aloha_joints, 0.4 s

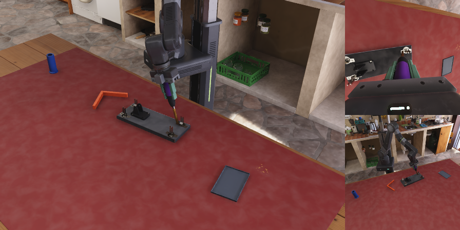R joints -61 39 85 19 49 23, 318 458 146, -14 24 -96, -44 85 28, 30. Torso joints 438. Base. Camera 933 1578 971, -40 -71 -59, -87 49 0
[-1.073, 0.688, 1.479, 0.327, 0.852, 0.396, 0.27, 0.438, 0.000, 0.000, 0.000]

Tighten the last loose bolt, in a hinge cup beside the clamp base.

[-1.002, 0.679, 1.513, 0.482, 0.815, 0.211, 0.00, 0.438, 0.000, 0.000, 0.000]
